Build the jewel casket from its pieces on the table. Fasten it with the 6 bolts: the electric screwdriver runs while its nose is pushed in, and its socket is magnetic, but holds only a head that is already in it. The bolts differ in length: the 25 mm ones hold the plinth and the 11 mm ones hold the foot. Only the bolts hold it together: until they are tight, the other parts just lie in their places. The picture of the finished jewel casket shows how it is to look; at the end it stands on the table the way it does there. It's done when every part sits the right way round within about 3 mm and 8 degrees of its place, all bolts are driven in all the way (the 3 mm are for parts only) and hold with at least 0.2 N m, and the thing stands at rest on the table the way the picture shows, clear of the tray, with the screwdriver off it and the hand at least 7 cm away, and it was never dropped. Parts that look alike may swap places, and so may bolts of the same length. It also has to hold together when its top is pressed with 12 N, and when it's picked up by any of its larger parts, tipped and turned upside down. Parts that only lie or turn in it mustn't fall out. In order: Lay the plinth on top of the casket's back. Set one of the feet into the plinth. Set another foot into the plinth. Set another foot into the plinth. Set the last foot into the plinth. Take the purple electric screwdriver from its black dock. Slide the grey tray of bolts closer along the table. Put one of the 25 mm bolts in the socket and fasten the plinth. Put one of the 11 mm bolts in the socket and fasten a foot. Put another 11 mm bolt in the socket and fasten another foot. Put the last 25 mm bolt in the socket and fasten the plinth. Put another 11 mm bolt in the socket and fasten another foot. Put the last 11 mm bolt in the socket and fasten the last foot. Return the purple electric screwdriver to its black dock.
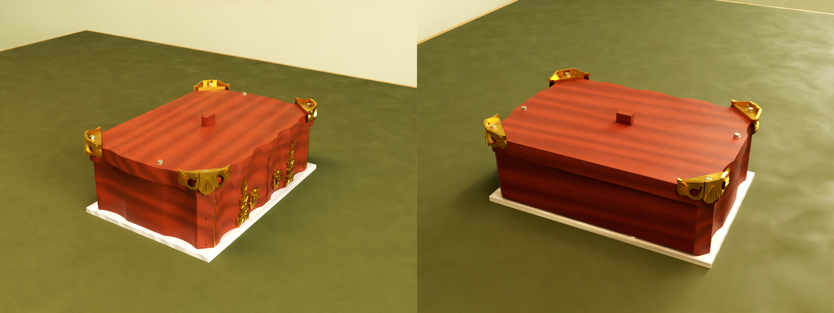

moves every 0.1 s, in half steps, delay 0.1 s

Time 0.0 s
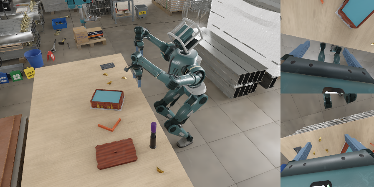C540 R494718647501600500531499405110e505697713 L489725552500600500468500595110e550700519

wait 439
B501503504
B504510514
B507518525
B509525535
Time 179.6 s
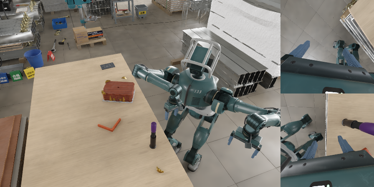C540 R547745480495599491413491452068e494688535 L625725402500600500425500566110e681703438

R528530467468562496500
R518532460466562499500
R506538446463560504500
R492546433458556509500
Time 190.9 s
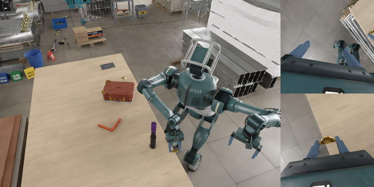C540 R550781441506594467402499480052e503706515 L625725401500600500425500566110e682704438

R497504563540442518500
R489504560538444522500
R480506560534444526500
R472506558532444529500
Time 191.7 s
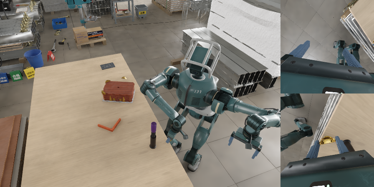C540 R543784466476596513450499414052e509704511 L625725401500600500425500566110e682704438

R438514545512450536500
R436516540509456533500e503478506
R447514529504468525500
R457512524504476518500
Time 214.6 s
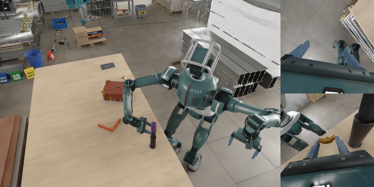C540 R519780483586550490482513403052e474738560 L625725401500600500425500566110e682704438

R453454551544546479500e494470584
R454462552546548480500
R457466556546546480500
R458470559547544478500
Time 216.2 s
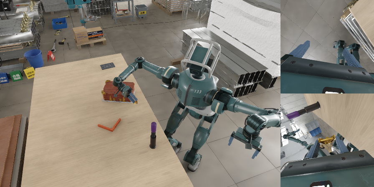C540 R486759538566547441481586548052e495728627 L625725401500600500425500566110e682704438

R478498568546544476500
R479500566546544476500
R483502562545544477500
R485504558547544478500e538494526
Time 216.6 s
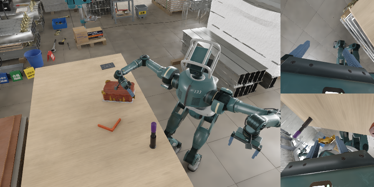C540 R482759553555557439515565575052e506727636 L625725402500600500425500566110e682704438

R487504555547546478500
R489506551546546480500
R492512546545546482500
R495514541545546482500
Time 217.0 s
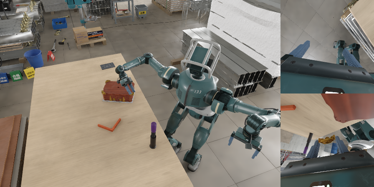C540 R479760564545569444550533580052e513725641 L625725401500600499425500566110e682704438

R496516532541544484500e520484509
R497516526535538487500
R499516518526530491500
R499514513520522493500
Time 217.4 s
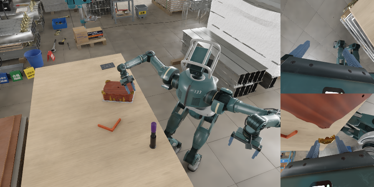C540 R479763570538579451572508569052e518721643 L625725401500600500425500566110e682705438

R499508506511512497500
hold
R501500498500500500500
hold
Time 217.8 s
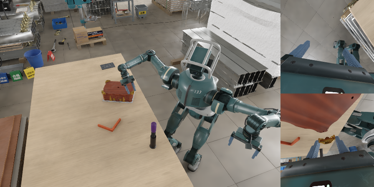C540 R478765572535582455579500561052e519719643 L625725401500600500425500566110e682704438

hold
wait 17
R497502501
R494504503
R493508505
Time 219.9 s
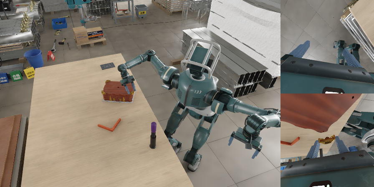C540 R478765572535582455579499561052e518719643 L625725401500600500425500566110e682704438

R494510503
R494508503
R494508503
R493508505502500501500
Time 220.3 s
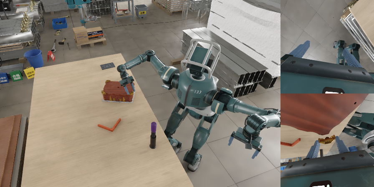C540 R477767573535582455579499561052e518719642 L625725401500600500425500566110e682704438

R493508505
R494508503
R496510502
R498512503
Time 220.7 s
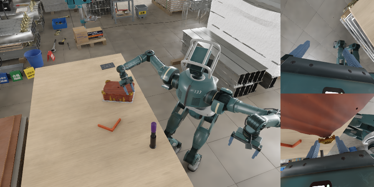C540 R475769573535582455579499561052e517719642 L625725401500600500425500566110e682704438

R498512503
R499510502
R500510500
R500500500
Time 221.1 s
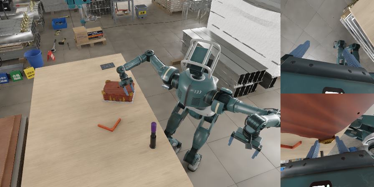C540 R475771574535582455579500561052e517719642 L625725401500600500425500566110e682704438

hold
hold
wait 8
R499500502498500499500
R498500503
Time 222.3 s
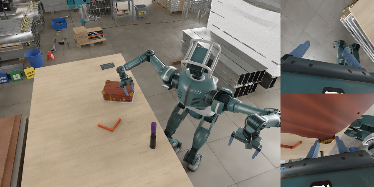C540 R475771574535582455579499561052e517719642 L625725401500600500425500566110e682704438

R497500505
R497502505
R495502504
R495502504502498501500
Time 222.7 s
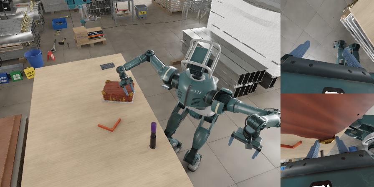C540 R475771574536581454579500561052e517719642 L626725401500600500425500566110e682704438

R495504504501500503500
R497504505501502503500
hold
R497504505502498501500
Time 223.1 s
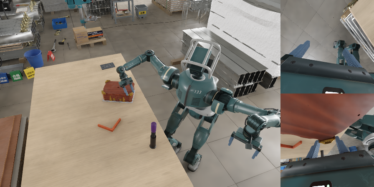C540 R475772574535581454580500561052e517719642 L626725401500600500425500566110e682704438

R498504503
R498506503502500501500
hold
hold
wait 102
